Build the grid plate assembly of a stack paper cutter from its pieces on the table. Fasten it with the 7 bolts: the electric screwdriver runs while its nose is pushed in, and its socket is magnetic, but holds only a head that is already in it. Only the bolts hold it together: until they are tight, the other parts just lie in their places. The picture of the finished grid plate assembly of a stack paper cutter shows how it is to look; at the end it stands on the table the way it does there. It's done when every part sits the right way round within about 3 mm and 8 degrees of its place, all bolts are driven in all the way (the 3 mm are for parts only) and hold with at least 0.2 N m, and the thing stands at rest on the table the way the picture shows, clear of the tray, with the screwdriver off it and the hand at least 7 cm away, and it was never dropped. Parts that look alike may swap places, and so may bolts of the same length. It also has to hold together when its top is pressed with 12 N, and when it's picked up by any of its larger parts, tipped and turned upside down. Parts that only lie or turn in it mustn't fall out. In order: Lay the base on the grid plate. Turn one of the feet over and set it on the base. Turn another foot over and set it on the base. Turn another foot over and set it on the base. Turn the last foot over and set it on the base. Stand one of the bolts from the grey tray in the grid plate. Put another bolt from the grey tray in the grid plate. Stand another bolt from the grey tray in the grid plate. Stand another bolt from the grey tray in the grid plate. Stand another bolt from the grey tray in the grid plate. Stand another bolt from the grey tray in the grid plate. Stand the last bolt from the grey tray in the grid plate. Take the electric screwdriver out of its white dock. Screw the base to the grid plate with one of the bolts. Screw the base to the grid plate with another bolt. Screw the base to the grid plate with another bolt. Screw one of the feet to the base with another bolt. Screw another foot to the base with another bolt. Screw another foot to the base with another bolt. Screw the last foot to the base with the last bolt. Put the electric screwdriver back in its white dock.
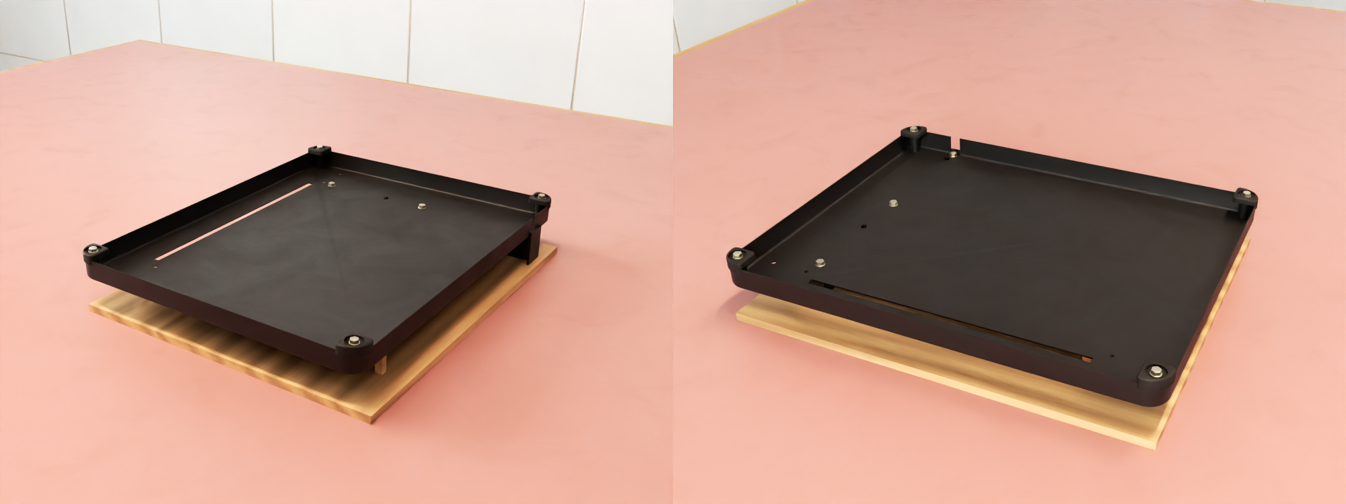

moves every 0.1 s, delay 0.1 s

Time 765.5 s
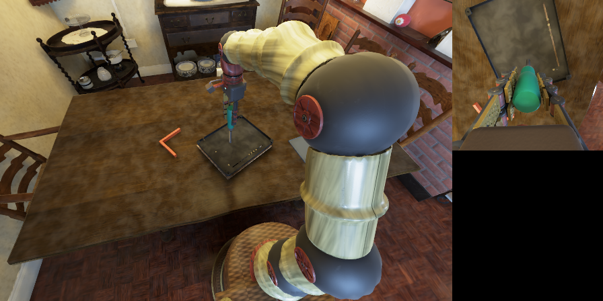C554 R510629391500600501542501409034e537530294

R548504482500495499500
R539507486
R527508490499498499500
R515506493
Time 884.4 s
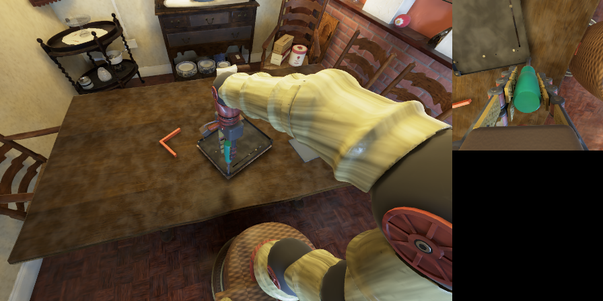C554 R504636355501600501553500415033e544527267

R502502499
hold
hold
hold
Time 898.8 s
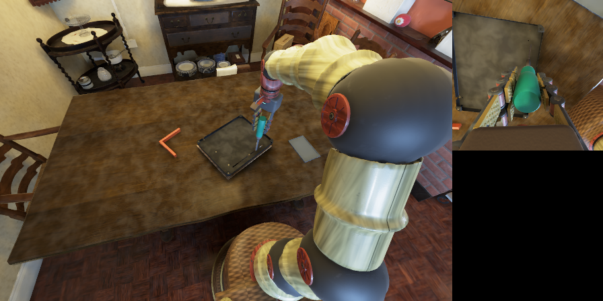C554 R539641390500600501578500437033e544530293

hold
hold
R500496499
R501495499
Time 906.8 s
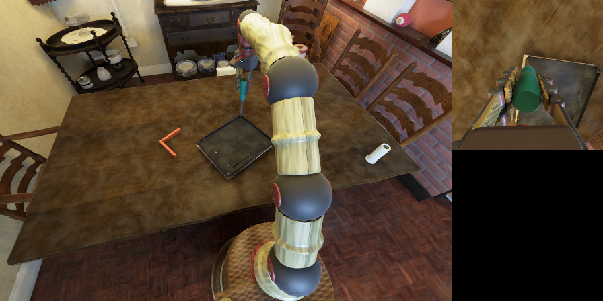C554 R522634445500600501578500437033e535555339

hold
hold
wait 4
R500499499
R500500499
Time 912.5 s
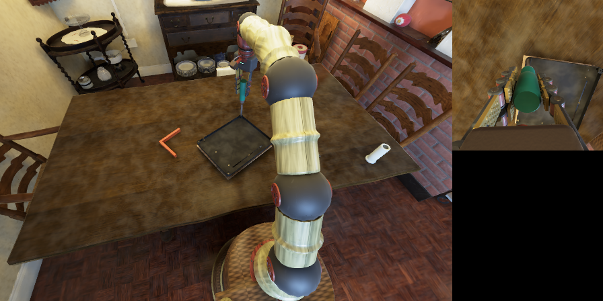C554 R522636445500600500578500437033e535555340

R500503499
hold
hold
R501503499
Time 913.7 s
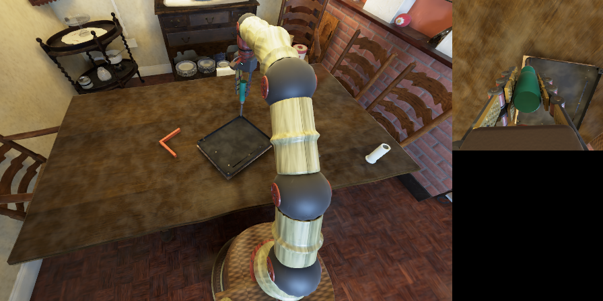C554 R522636445501600500578500437033e535555341

hold
R500503499
hold
hold
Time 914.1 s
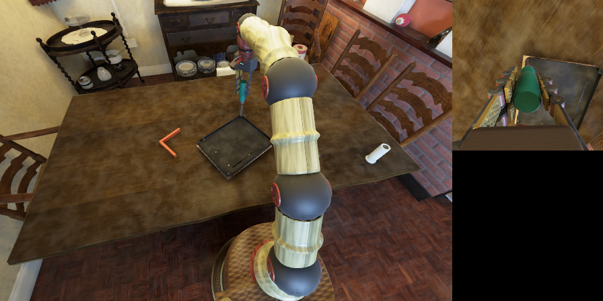C554 R522637445500600500578500437033e535556341

R501503499
hold
hold
R500503499
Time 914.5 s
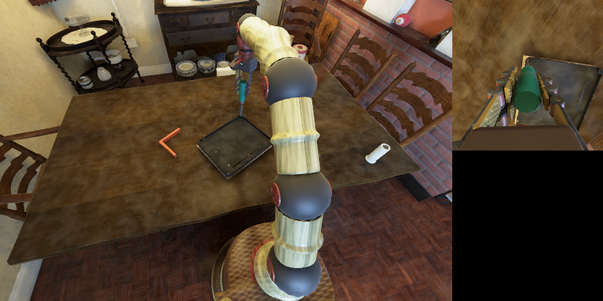C554 R522637445500600500578500437033e535556341

hold
hold
R501503499
hold
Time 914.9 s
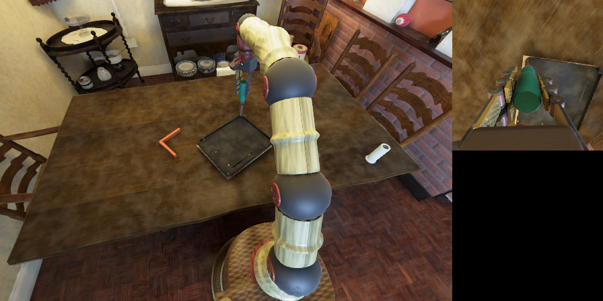C554 R522637445501600500578500437033e535556341

hold
R500504499
hold
R500503498
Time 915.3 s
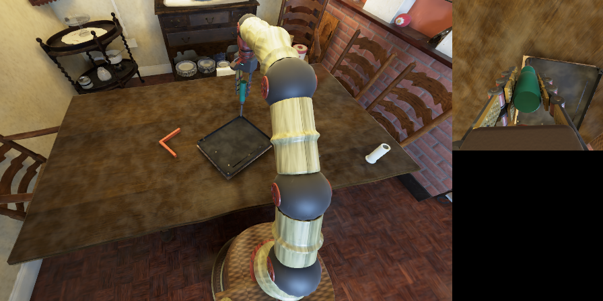C554 R522637445500600500578500437033e535556341

hold
hold
hold
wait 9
R501489499
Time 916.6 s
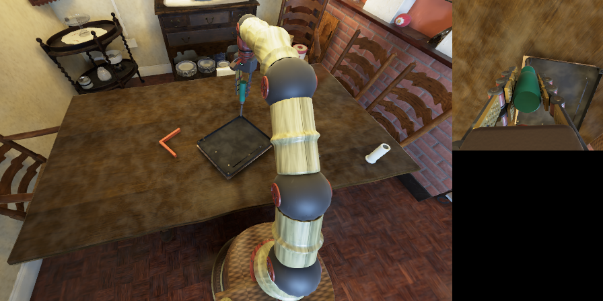C554 R522637445501600501578500437033e535555341

R501467499
R501462498
R501472497
hold
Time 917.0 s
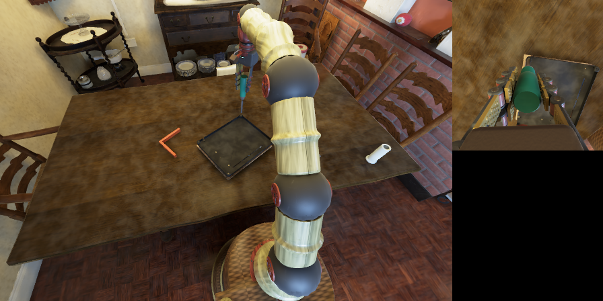C554 R522628445500600501578500437033e536554339

hold
R500498500
hold
hold
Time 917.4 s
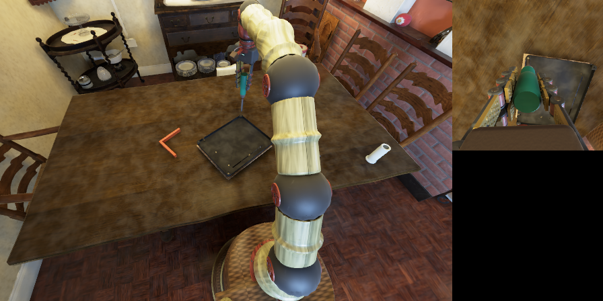C554 R522627445500600500578500437033e536554339

hold
hold
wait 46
R501498497
R501498492500501500500
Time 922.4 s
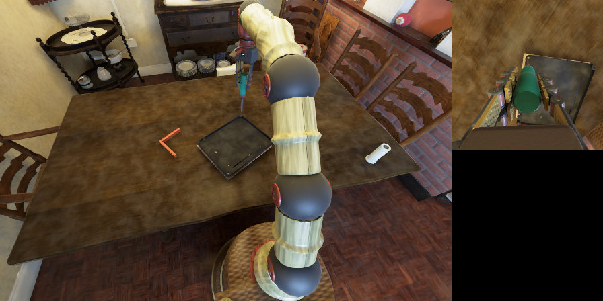C554 R522627445500600501578500437033e536553339

R502497483500502500500
R505496471500504500500
R507495461500505500500
R508496453500507500500
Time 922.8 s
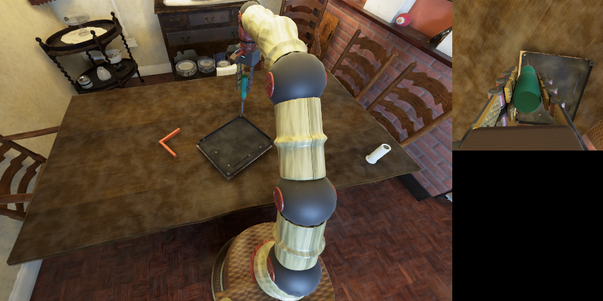C554 R523627438500600501576500435033e536549333

R509498449500507500500
R509500448499508500500
R509499449499508500500
R509498450499508500500
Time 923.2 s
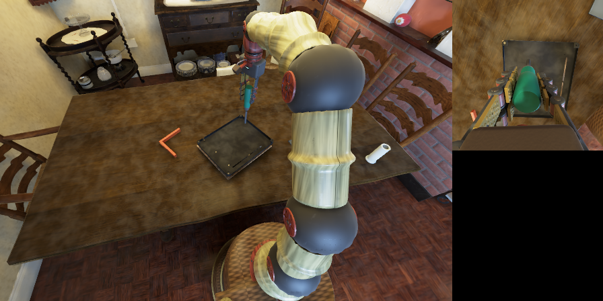C554 R526627419500600502569501428033e539538315

R509497451499508500500
R508498451499508500500
R507502453499507500500
R506508456499506500500
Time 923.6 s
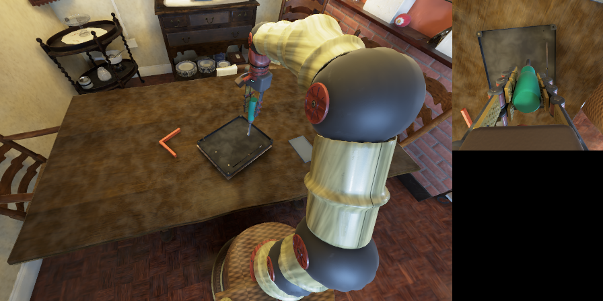C554 R530627400500600502560501420033e541531297

R505513463499505500500
R504513474499504500500
R503510486
R502504494
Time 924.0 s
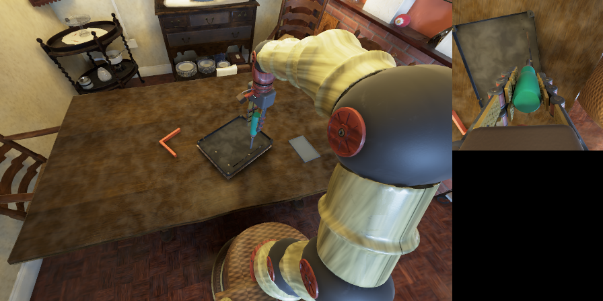C554 R531632386500600501555501416033e543528286

hold
hold
hold
R501498499
hold
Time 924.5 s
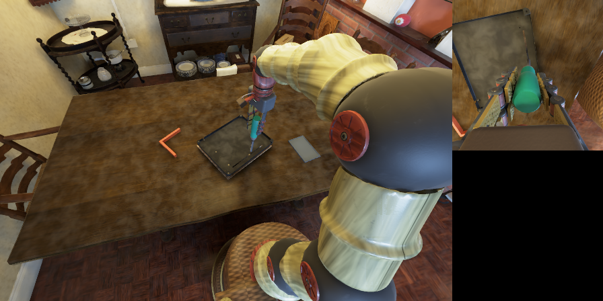C554 R532634383501600501554500416033e543528285

hold
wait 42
R501500498
R502503496
R502507494
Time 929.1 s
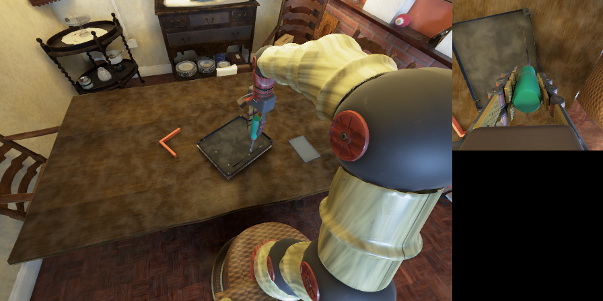C554 R532635383501600501554500416033e543528285

R502509493
R502510494
R501508495
R501505497
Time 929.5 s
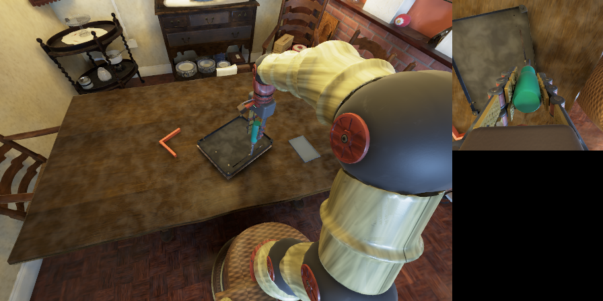C554 R532639381501600501554500416033e543529285

R501503499
R501502500
R501501499
R501501499
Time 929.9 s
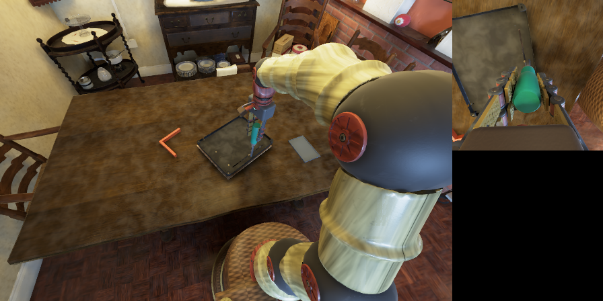C554 R532641381501600501554500416033e543529285

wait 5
R501500499
R501499499
R500499499
R500500500
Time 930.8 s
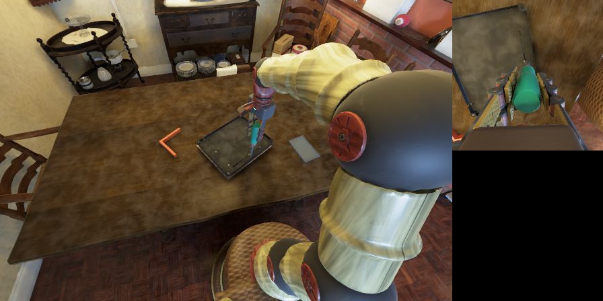C554 R532641381500600501554500416033e543529286

hold
R500500500
hold
R499501499
hold
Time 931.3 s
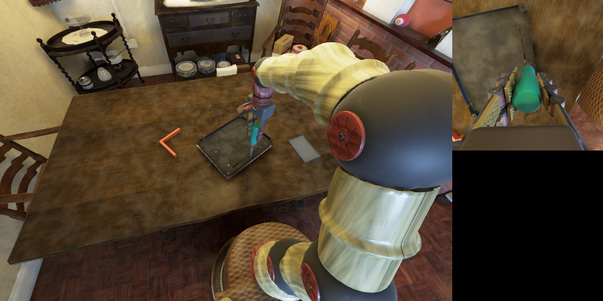C554 R532641381501600501554500416033e543529286

R500500500
R500500500
R499500500
R499500500
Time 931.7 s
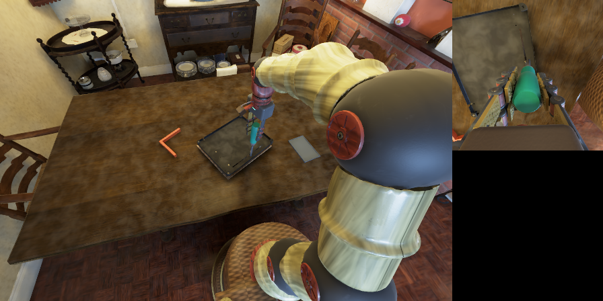C554 R532641382501600500554500416033e543529286

hold
R500499500
hold
R500498500
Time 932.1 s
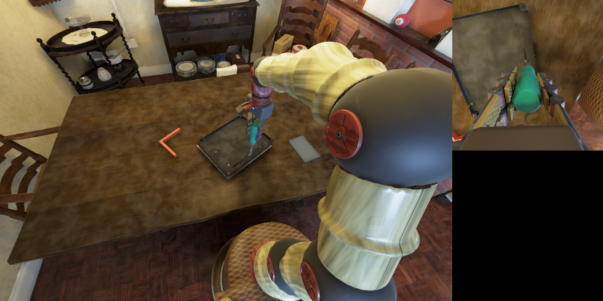C554 R531641382501600500554500416033e542529287

hold
R500497500
R500496499
hold
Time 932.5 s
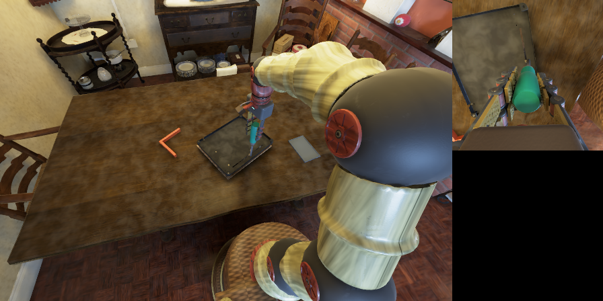C554 R531641382501600500554499416033e542529287

hold
hold
hold
hold
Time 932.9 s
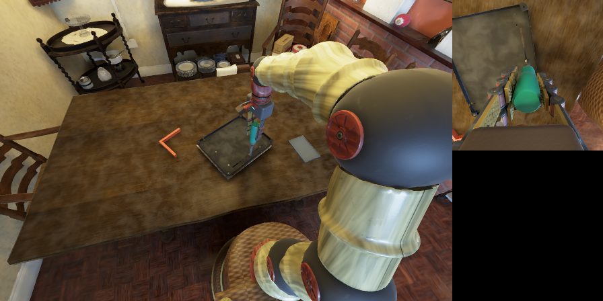C554 R531641382501600500554500416033e543529286

hold
R501497499
R501496499
R501493499
R501490500
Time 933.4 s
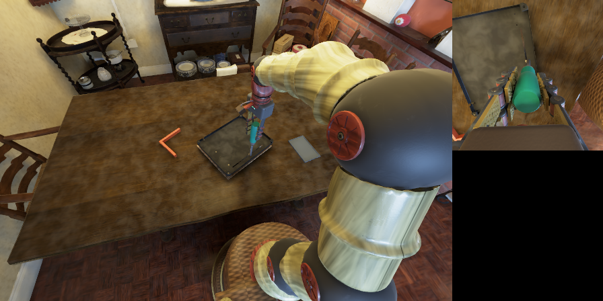C554 R531640382501600501554500416033e543529286

R502486502
R502486504
R502487505
R501491504
